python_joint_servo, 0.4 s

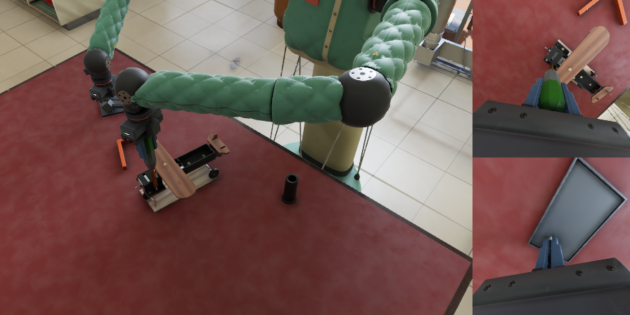R joints 65 74 -89 102 -102 68 105, 663 -553 15, 0 1 -100, -96 -26 0, 3. L joints 95 16 -99 84 -86 82 -11, 836 -87 251, 0 1 -100, -98 -21 -1, 33. Torso joints 706. Camera 1254 583 1057, -51 -44 -74, -65 76 0
right.servo_j([1.134, 1.296, -1.555, 1.787, -1.783, 1.195, 1.834])
right.gripper.move(0.003)
left.servo_j([1.650, 0.283, -1.735, 1.469, -1.493, 1.433, -0.186])
left.gripper.move(0.033)
torso.move(0.706)

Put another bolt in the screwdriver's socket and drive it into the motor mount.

right.servo_j([1.137, 1.301, -1.551, 1.791, -1.780, 1.201, 1.832])
right.gripper.move(0.000)
left.servo_j([1.648, 0.283, -1.734, 1.468, -1.493, 1.430, -0.187])
left.gripper.move(0.020)
